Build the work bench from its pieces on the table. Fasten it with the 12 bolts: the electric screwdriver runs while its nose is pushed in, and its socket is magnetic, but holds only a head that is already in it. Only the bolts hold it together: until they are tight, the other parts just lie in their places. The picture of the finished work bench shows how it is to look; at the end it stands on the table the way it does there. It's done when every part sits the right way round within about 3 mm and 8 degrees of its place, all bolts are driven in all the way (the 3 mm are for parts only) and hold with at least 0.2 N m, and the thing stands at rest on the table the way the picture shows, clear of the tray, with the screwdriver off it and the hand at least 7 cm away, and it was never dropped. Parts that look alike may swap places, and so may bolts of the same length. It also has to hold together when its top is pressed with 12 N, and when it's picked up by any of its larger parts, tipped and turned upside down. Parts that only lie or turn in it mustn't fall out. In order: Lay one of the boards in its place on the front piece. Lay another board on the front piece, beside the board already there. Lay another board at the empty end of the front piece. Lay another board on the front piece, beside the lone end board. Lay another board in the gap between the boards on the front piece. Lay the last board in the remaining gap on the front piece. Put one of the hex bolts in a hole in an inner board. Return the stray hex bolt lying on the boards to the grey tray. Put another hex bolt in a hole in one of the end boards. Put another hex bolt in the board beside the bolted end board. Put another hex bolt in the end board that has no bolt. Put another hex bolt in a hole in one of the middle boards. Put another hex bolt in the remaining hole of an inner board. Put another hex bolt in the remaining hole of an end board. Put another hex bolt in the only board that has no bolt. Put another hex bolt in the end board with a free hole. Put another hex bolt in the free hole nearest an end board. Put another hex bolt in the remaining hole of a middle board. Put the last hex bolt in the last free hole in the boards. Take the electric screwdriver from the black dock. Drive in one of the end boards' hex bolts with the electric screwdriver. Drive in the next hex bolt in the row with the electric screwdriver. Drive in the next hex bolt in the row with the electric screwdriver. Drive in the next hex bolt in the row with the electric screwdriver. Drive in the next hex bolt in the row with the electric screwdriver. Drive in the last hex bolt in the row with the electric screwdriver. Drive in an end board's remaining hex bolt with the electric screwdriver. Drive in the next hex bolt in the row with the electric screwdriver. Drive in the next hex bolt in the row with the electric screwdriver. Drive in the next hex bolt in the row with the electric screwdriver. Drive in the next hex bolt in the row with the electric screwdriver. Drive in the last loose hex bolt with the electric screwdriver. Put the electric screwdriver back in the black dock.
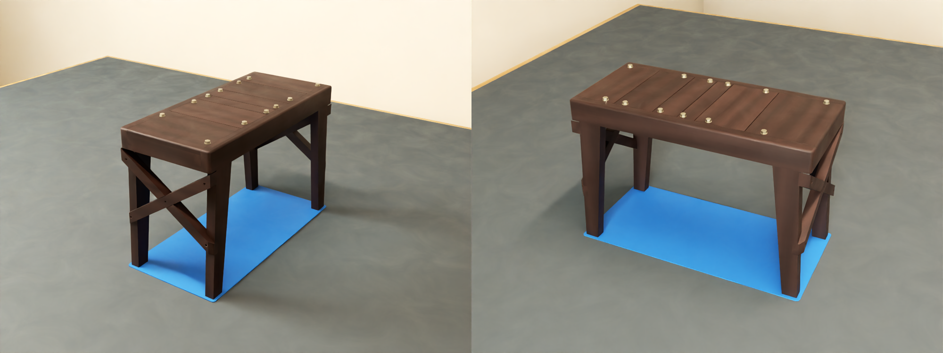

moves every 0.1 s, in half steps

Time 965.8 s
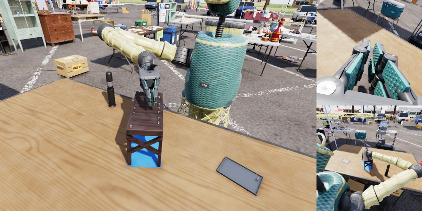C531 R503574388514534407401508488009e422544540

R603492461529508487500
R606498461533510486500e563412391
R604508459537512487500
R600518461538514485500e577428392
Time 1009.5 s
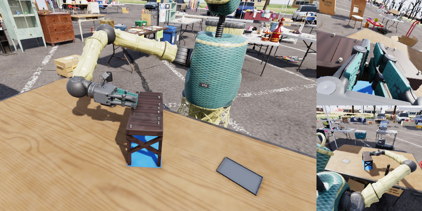C531 R481583398598512484484498401010e425545524

R500484503
R494476516500500503500
R486470533502500507540
R474472554504500517540
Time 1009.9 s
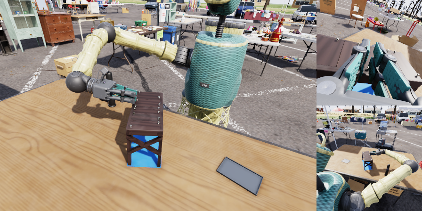C531 R480579401598514484484498401010e425542528

R464476571505500528540e497468576
R458480585508500538529
R454480587510500547500
R455478585512500554500e508464585
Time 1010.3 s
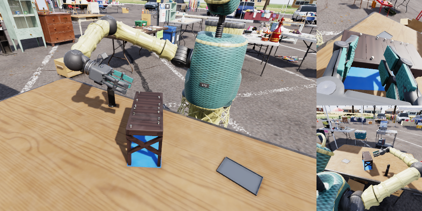C531 R470574419590540484483499401050e425533547

R457476586514500558500e503484581
R450478588514500564500e507484576
R450478588515500567500
R453480588515500567500
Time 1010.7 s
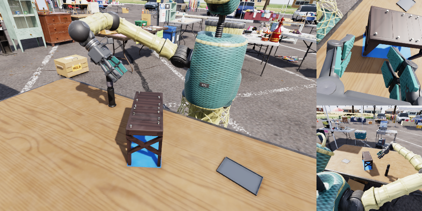C531 R459570438564576489482501402062e427529564

R451484590515502567500e523464566
R446496590513502563500e512494564
R441510589512500557500e500524560
R445522584512500551500e491546555
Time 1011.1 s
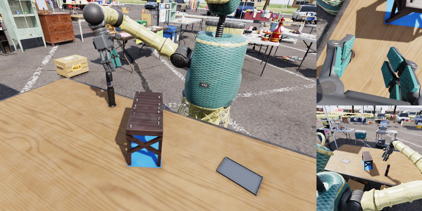C531 R448569457524597495480500402062e429528579

R452530577509502542500e484564547
R462534562507502529500
R469534547505500519500
R483528527504500511500
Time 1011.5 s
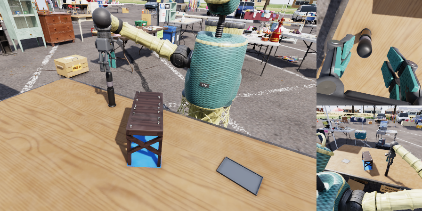C531 R438576471501600499479499402062e426541589

R494522510
R499512502
hold
hold
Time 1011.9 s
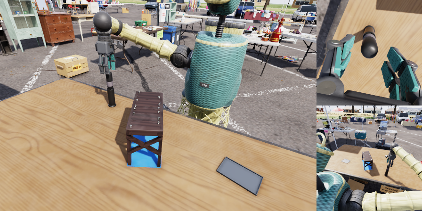C531 R437579472500600500479500402062e426543590

hold
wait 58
R503502500
R503508500
R503518500
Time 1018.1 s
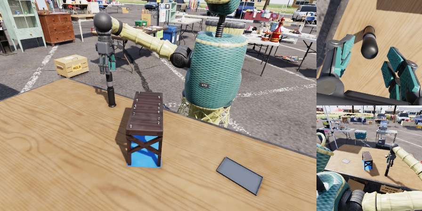C531 R438580472500600500479500402062e426543590

R503532500
R503544500e493524502
R501554498
R501558498
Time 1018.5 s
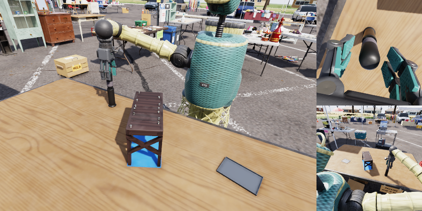C531 R438587472499600500479500402062e425547591

R503554500
R503546500
R501532498
R501518498
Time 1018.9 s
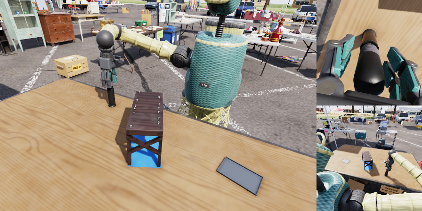C531 R438599472500600500479500402062e424551591

hold
R502500501
R500498500500500500460
R500500500500500500460
